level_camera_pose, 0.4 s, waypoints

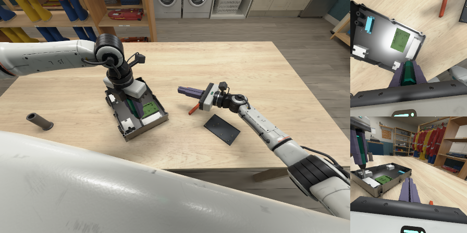R 28 462 450, -86 19 47, 48 0 88, 2. L -154 440 305, 1 100 0, 90 -1 -44, 29. Base. Camera 570, 0 84 54, 100 0 0
R507615363414519547548500588002 L461610326501600500590499456029 B500500500

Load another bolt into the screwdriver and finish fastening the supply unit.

R507616363414519547548500588000 L461608326501600500590499456000 B501500500
